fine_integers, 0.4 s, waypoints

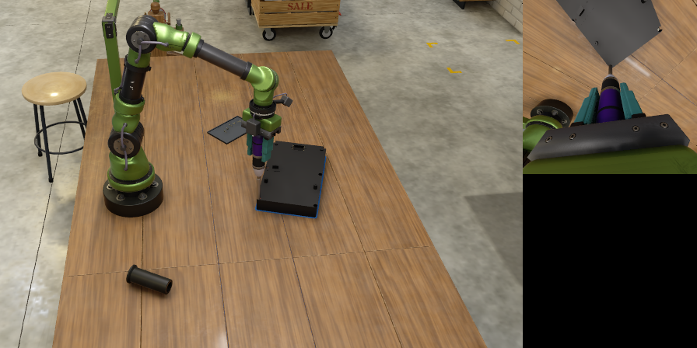R 351 -82 957, -4 -3 -100, 71 -71 -1, 38. Camera 143 -1389 1902, 13 78 -61, 99 -14 3
35149,-8231,95671,28859,11976,-825,3771

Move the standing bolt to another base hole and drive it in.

35146,-8466,95770,28899,12018,-797,2922
